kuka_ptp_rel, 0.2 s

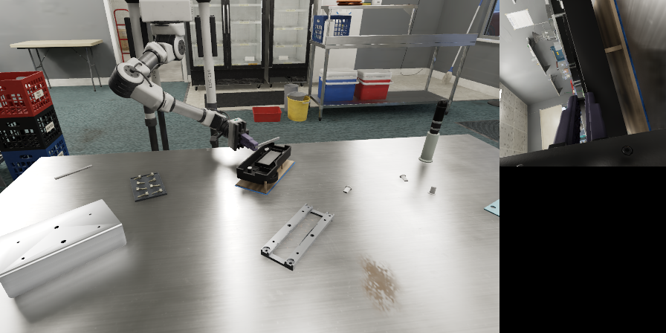R joints 23 84 -133 126 -31 -77 28, 654 303 77, 81 57 -16, -13 -9 -99, 8. Torso joints 647. Base. Camera 1630 177 520, -88 10 -47, 12 99 -1

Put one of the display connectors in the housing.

PTP_REL {A1 -0.14, A2 -0.21, A3 -0.28, A4 -0.12, A5 -0.09, A6 -0.20, A7 -0.25}
GRIP(0.0)
